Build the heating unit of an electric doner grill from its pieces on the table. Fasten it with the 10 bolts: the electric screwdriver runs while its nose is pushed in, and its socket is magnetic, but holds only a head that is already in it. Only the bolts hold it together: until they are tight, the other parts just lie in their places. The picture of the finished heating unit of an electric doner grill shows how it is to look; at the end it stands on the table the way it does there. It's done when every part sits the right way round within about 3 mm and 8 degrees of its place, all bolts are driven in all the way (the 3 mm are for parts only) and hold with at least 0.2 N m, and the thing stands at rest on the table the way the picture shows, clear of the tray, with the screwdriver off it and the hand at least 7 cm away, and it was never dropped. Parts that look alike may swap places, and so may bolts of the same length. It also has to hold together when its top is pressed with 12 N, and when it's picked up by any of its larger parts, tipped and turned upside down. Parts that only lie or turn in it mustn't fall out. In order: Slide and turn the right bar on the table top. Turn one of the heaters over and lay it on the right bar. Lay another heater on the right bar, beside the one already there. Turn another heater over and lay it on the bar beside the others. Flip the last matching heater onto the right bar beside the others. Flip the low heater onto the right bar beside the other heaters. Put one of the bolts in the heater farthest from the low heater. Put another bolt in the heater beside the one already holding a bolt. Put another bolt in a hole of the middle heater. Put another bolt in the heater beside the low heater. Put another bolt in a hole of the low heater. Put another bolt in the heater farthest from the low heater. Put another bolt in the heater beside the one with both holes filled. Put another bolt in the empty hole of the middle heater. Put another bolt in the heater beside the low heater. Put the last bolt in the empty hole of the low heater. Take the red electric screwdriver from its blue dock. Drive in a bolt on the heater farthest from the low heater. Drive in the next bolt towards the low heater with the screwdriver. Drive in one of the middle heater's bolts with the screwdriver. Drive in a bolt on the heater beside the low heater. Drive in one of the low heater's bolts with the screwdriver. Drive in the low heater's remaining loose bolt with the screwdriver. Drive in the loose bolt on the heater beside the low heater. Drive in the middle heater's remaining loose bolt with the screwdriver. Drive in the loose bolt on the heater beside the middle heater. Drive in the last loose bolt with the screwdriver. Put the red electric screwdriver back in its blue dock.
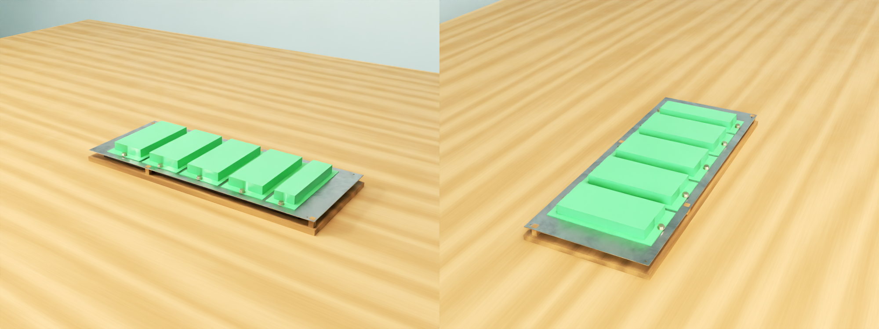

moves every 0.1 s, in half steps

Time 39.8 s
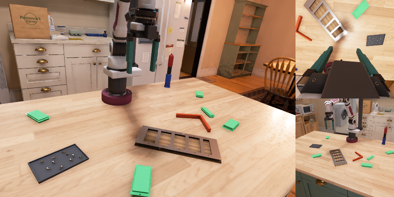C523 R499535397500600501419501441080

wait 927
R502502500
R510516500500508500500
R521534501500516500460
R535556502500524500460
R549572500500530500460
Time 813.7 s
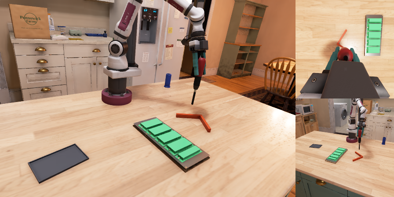C523 R563547449519594472415501447034

R426508417498494500500
R417508423498494500500
R410508434499494502500
R406508443499494502500
R406508451499494502500
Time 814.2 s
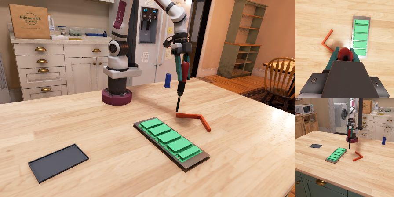C523 R541549432521594473419501442034

R406510459499494502500
R423518472
R453530485
R480528495
R492514500500500500500
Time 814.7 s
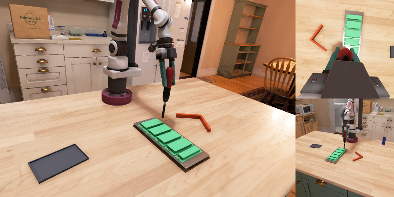C523 R528555426520594473420500440034

hold
hold
hold
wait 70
R500504500
R500510500
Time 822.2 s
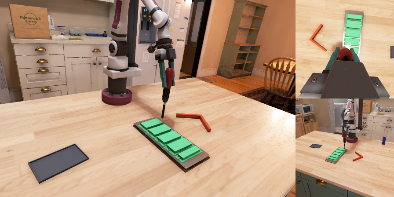C523 R527556427521594473420501440034

R500514500
R500512500
R500508500
R500504500
hold
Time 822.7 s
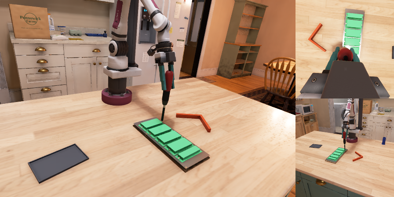C523 R527558427521594473420501440034

hold
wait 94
R499500502
R495500505
R494500508
R494502508
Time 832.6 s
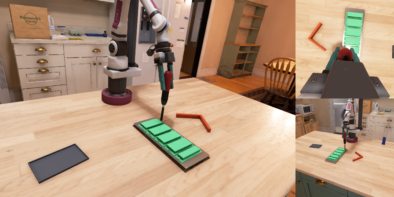C523 R527559428521594473420501440034

R496504507
R497504503
R498504500
R500504500
R500504500
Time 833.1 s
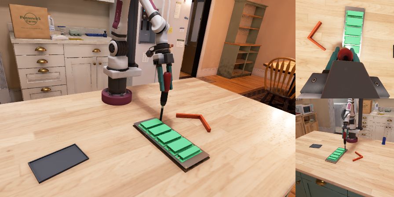C523 R526560428521594473420500440034

R500504500
R500504500
R500506500
hold
R500508500
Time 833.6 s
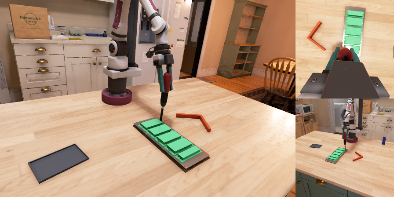C523 R526561428521594473420501440034

R500508500
R500508500
R500508500
hold
hold
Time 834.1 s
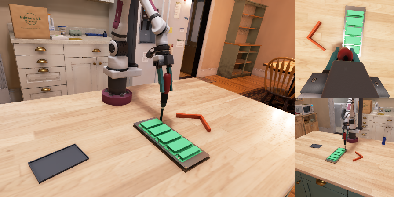C523 R526562428521594473420500440034

hold
hold
R500506500
hold
hold
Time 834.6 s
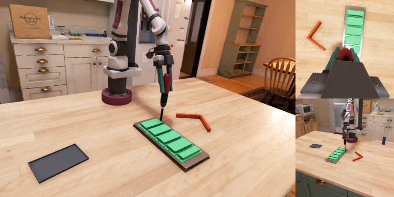C523 R526562428521594473420500440034

R500506500
hold
R500508500
hold
hold
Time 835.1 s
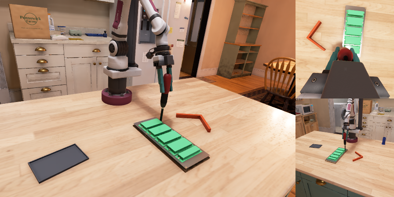C523 R526562428521594473420500440034

hold
hold
hold
hold
hold
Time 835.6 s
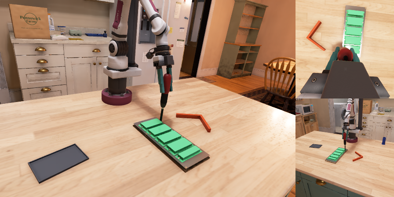C523 R526562428521594473420500440034

R500506500
hold
hold
R500506500
hold
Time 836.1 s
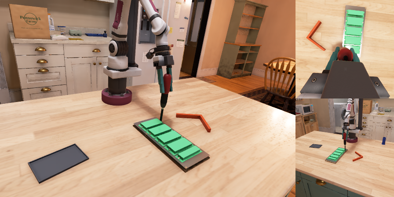C523 R526562428521594473420500440034

hold
R500506500
hold
hold
R500506500
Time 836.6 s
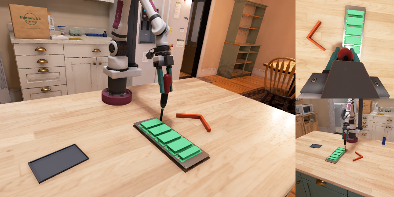C523 R526562428521594473421500439034

hold
hold
hold
hold
hold
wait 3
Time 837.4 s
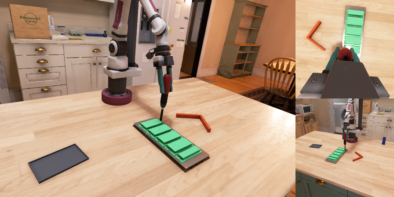C523 R526562428521594473420500440034

hold
hold
hold
hold
hold
